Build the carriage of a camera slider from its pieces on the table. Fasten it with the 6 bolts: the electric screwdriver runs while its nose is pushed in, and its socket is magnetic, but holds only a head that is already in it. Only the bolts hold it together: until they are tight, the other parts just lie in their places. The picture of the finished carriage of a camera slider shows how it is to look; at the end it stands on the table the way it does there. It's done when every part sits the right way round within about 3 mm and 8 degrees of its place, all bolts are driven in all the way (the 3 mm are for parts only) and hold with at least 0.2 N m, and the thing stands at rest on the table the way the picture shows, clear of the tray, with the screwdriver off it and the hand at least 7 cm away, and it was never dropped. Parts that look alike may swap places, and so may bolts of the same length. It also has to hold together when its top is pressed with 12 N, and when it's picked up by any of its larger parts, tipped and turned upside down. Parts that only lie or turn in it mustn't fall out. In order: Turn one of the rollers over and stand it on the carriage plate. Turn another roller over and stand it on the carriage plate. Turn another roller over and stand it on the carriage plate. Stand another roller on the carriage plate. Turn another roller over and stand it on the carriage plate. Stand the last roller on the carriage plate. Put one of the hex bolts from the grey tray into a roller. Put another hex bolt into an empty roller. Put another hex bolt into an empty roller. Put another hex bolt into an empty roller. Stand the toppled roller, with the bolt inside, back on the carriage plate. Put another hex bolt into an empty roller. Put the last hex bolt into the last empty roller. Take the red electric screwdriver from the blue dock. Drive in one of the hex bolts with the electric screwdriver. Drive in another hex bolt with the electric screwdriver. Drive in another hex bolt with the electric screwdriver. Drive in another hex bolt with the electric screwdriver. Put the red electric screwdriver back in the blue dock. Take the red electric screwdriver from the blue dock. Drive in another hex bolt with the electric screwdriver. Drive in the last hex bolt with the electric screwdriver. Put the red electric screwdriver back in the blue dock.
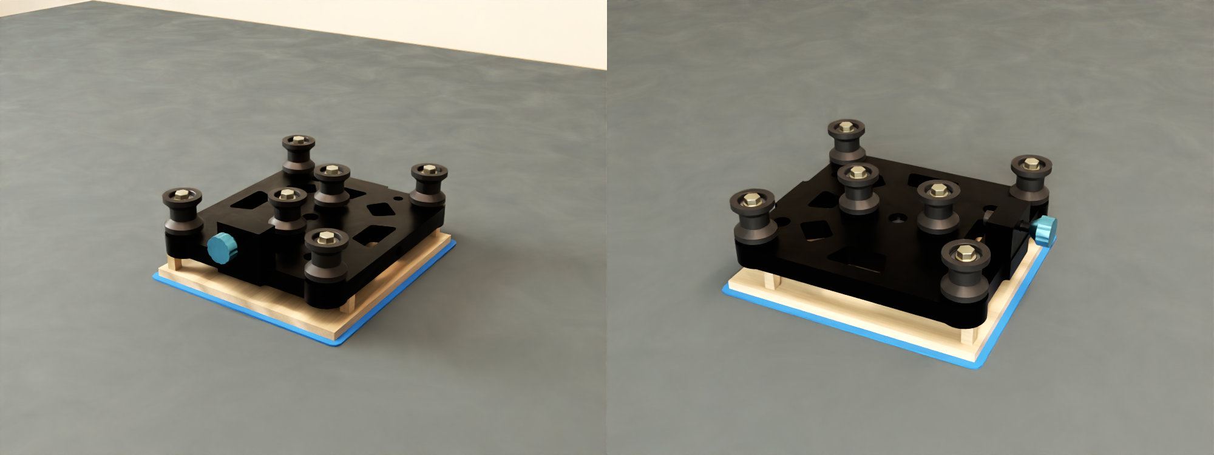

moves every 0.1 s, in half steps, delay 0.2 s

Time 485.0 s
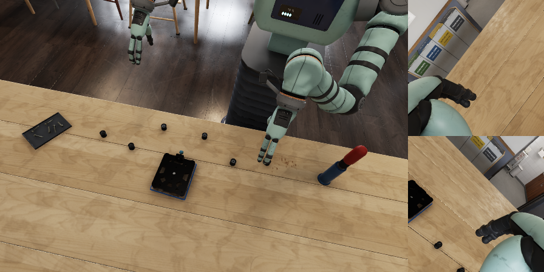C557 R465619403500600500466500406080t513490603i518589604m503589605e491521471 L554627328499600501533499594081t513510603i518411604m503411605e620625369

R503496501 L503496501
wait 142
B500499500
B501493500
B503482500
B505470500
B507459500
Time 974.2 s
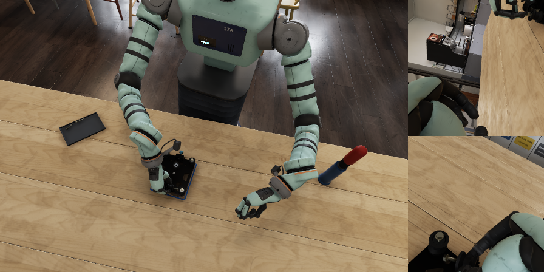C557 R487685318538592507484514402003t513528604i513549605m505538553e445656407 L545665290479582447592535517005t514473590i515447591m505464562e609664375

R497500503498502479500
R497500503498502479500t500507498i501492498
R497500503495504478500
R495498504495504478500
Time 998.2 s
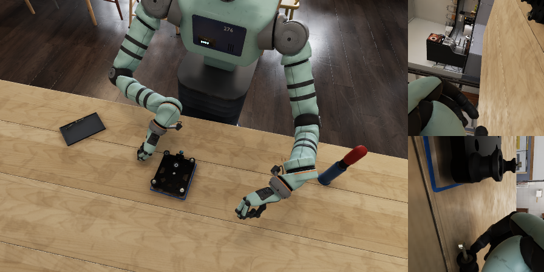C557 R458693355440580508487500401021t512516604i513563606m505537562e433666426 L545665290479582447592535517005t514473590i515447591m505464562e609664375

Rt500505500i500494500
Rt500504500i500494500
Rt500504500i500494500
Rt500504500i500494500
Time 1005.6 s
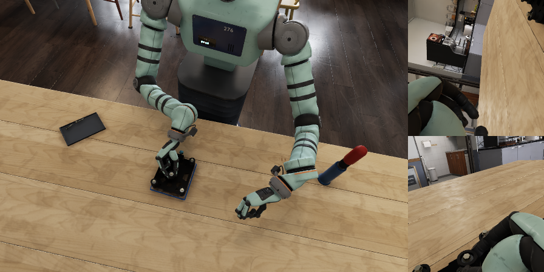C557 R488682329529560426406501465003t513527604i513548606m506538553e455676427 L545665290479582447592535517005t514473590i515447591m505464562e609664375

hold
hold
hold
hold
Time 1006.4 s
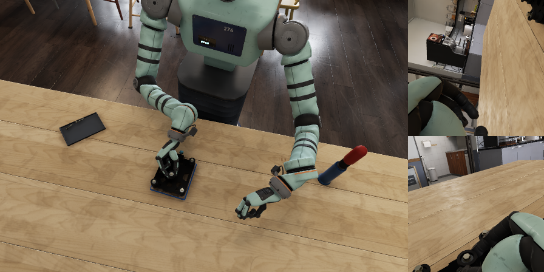C557 R488682329529560426406501465003t513527604i513548606m506538553e455676427 L545665290479582447592535517005t514473590i515447591m505464562e609664375

hold
hold
hold
hold
hold
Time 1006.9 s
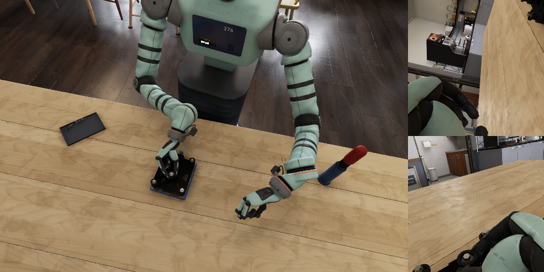C557 R488682329529560426406501465003t513527604i513548606m506538553e455676427 L545665290479582447592535517005t514473590i515447591m505464562e609664375

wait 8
Rt501508498
hold
hold
hold
R499498503
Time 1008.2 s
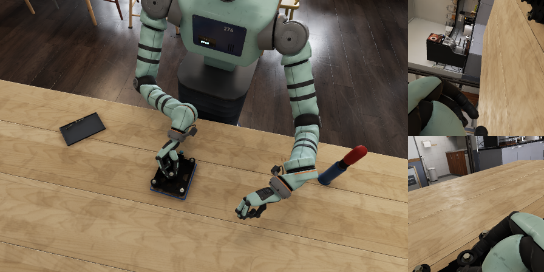C557 R488682329529560426406501465002t513528604i513548606m506538553e455676427 L545665290479582447592535517005t514473590i515447591m505464562e609664375

hold
R498500501
R498504501
R498506501
R498504501
R499502503
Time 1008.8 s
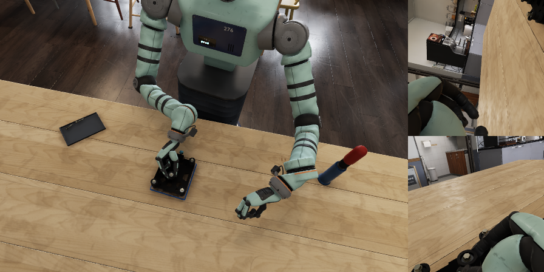C557 R488683329529560426406501465002t513528604i513548606m506538553e455676427 L545665290479582447592535517005t514473590i515447591m505464562e609664375

R499502503
R499502503
R501504502
R501504502
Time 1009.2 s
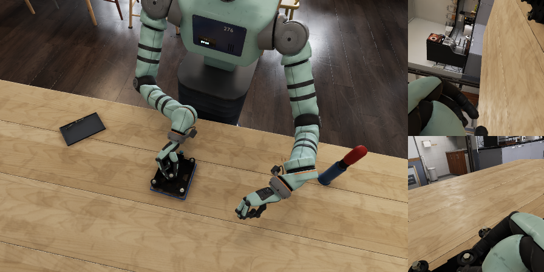C557 R488684329529560426406501465002t513528604i513548606m506538553e455676428 L545665290479582447592535517005t514473590i515447591m505464562e609664375

R500502504
R499502503
R499504503
R499502503
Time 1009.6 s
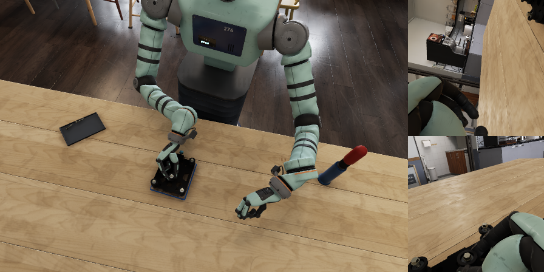C557 R488685329529560426406501465002t513528604i513548606m506538553e455677428 L545665290479582447592535517005t514473590i515447591m505464562e609664375

R499500503
R499500503
hold
hold
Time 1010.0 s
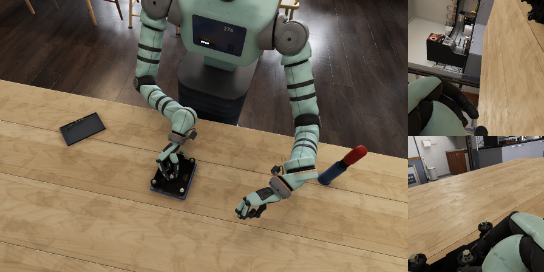C557 R488686329529560426406501465002t513528604i513548606m506538553e455677428 L545665290479582447592535517005t514473590i515447591m505464562e609664375

hold
hold
hold
hold
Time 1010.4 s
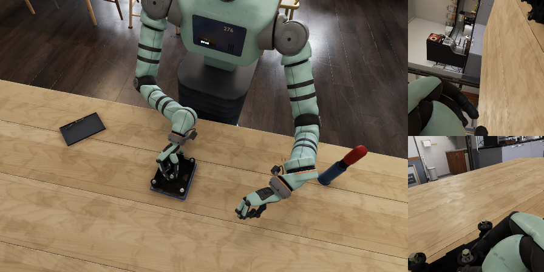C557 R488687329529560426406501465002t513528604i513548606m506538553e455677428 L545665290479582447592535517005t514473590i515447591m505464562e609664375

hold
hold
hold
hold
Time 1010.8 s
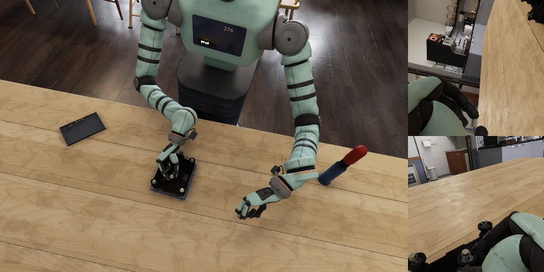C557 R488687329529560426406501465002t513528604i513548606m506538553e455677428 L545665290479582447592535517005t514473590i515447591m505464562e609664375

hold
hold
hold
hold
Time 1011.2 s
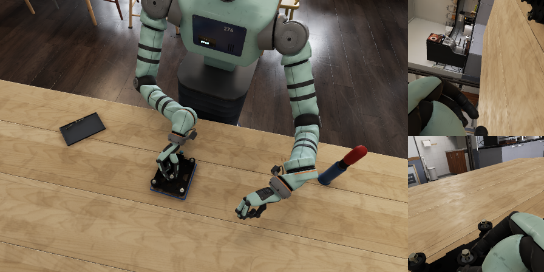C557 R488687329529560426406501465002t513528604i513548606m506538553e455677428 L545665290479582447592535517005t514473590i515447591m505464562e609664375

hold
hold
hold
hold
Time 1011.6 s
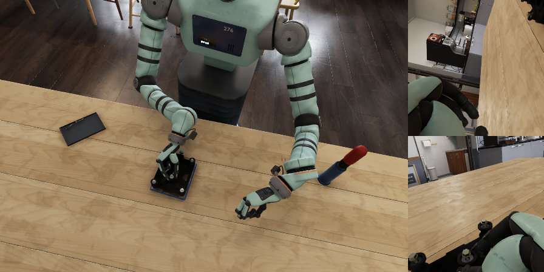C557 R488687329529560426406501465002t513528604i513548606m506538553e455677428 L545665290479582447592535517005t514473590i515447591m505464562e609664375

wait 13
Rt501507498i501493498
Rt500503499i500497499
Rt500499500i500501500
Rt500499500
Rt500498500i500502500
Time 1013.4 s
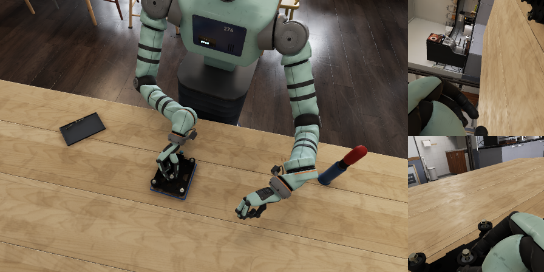C557 R488687329529560426406501465003t513527604i513548606m506538553e455677428 L545665290479582447592535517005t514473590i515447591m505464562e609664375

Rt500498500i500502500
Rt500496500i499504500
Rt500498500i499505500m500499502
Rt500499500m500500505
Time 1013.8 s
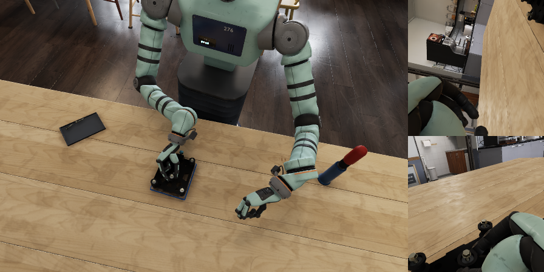C557 R488687329529560426406501465006t513525604i513550606m506538553e455677428 L545665290479582447592535517005t514473590i515447591m505464562e609664375

Rt500501500i500502500m500500505
Rm500500505
Rt499496500i500504500m500500502
Rt500496500m500500502
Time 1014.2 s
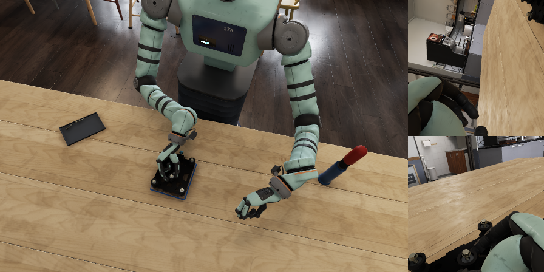C557 R488687329529560426406501465010t513523604i512555606m506538557e455677428 L545665290479582447592535517005t514473590i515447591m505464562e609664375

Rm500500502
hold
Rt500499500
Rt500502500i500497500m500499502
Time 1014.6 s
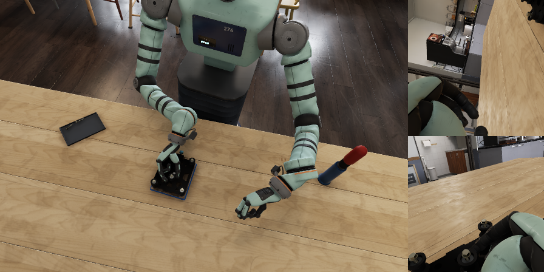C557 R488687329529560426406501465015t513520604i512559606m506537560e455677428 L545665290479582447592535517005t514473590i515447591m505464562e609664375

R498494501t500506500i501493500
R498492501t499500500i500497500e495494493
R499484503t500498500i500503499
R499476503
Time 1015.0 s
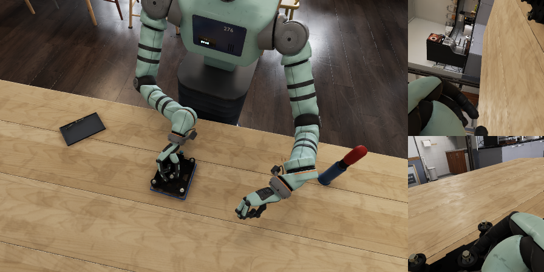C557 R488686329529560426406501465012t513522604i513556606m506536562e455677428 L545665290479582447592535517005t514473590i515447591m505464562e609664375

R499466503t500498500
R499458503
R499460503e502494488
R499466503
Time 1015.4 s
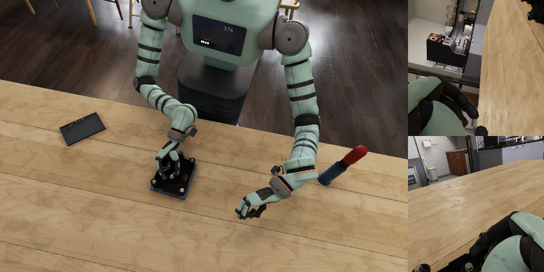C557 R488681329529561426406501465015t513520605i513559605m506536563e455676427 L545665290479582447592535517005t514473590i515447591m505464562e609664375

R498476501
R500486500
R499492503
hold
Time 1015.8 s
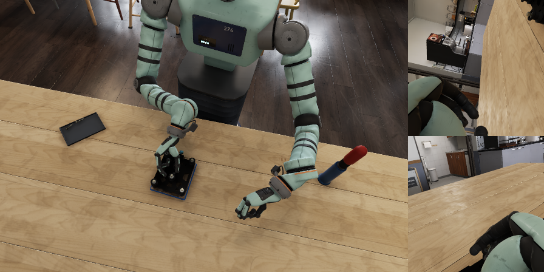C557 R488675329529561426406501465015t513520605i513559605m506536563e456675426 L545665290479582447592535517005t514473590i515447591m505464562e609664375

R499496503
hold
hold
hold
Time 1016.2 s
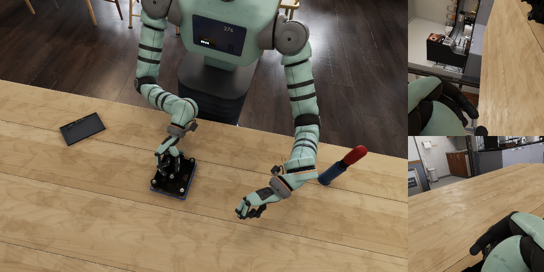C557 R488675329529560426406501465015t513520605i513559605m506536563e457675426 L545665290479582447592535517005t514473590i515447591m505464562e609664375

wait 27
Ri500501501
Rt500495501i500507502
Rt500484501i500517501
Rt500476500i500524499
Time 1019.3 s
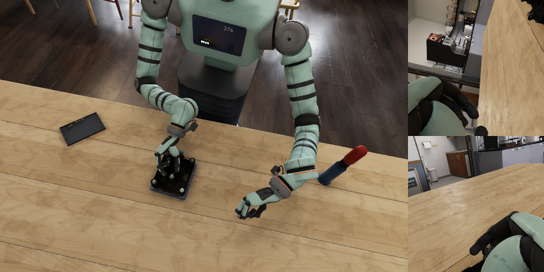C557 R488675329529560426406501465016t513520605i513559605m506536563e457675425 L545665290479582447592535517005t514473590i515447591m505464562e609664375

Rt500476498i500522497
hold
hold
hold
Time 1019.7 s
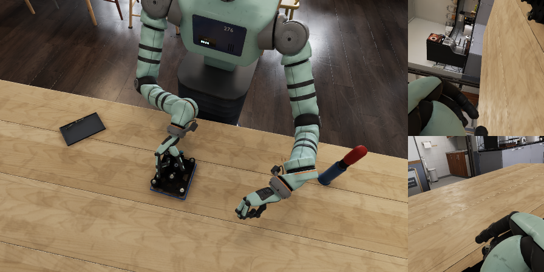C557 R488675329529560426406501465050t512497605i513584605m506536563e457675425 L545665290479582447592535517005t514473590i515447591m505464562e609664375

hold
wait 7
R495498504500498500500
R490498507501496502500t500501501i500498501
R476498515505488502500t500507501i500493501
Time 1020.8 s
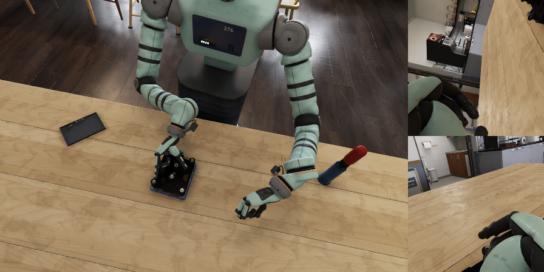C557 R488675329529560426406501465060t512490603i513589604m506536563e457675425 L545665290479582447592535517005t514473590i515447591m505464562e609664375

R464498522508480503500t500510498i500489496e438492518
R449500528509474505500t500512494i500488492
R440500532511468506500i500488487
R437498536511464506500i500490491e396460536
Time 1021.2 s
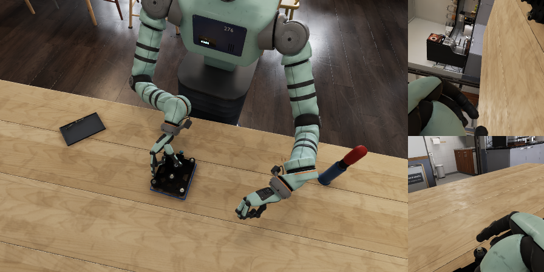C557 R485675331533563429409501459054t512493604i513583605m506536563e449675428 L545665290479582447592535517005t514473590i515447591m505464562e609664375

R435498536512464508500t497497492i501490495
R435500536511464511500i501491498
R437500536511464511500t499499488i501490499
R437500536511464511500t500507492i501494500
